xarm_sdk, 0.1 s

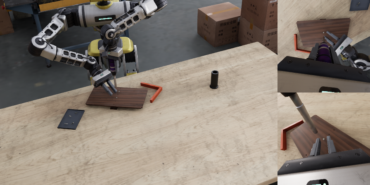R 419 1 51, 63 53 -56, 64 -77 -1, 22. L 424 21 199, 0 0 -100, -53 -85 0, 33. Base. Camera 1942 86 1139, -81 3 -59, 9 99 -7
right.set_servo_cartesian([419.2, 0.9, 50.9, -178.8, -55.9, 38.5])
right.set_gripper_position(168)
left.set_servo_cartesian([424.2, 21.3, 199.2, 179.9, 0.2, -32.3])
left.set_gripper_position(258)
base.move(0.0, 0.0, 0.0)

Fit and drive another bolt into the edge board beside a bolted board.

right.set_servo_cartesian([417.2, -29.5, 65.4, -172.1, -52.8, 25.1])
right.set_gripper_position(191)
left.set_servo_cartesian([385.5, 32.1, 208.2, 179.9, 0.3, -32.3])
left.set_gripper_position(118)
